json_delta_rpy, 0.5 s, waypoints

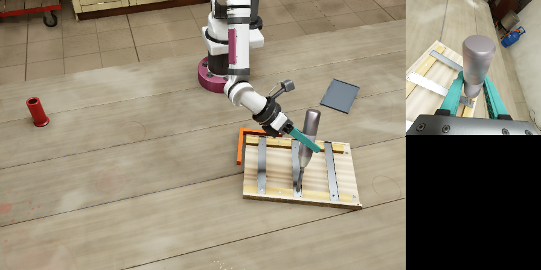R 479 89 903, 39 72 -58, 89 -12 45, 36. Camera 1045 -352 1668, -65 18 -74, 26 97 0

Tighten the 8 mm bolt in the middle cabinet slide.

{"arm": {"position": {"x": -0.1, "y": -0.2, "z": 0.9}, "grip": 0.00}}
